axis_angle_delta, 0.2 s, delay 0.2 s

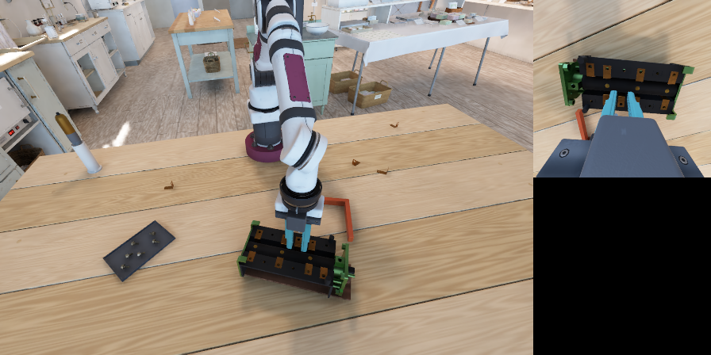R 485 -23 92, 0 0 -100, -43 -90 0, 19. Camera 762 -117 539, -74 10 -66, 17 98 -4

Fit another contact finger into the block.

position: -0.1 -0.1 -1.3; rotation: -0.24 -0.95 0.22 0.2
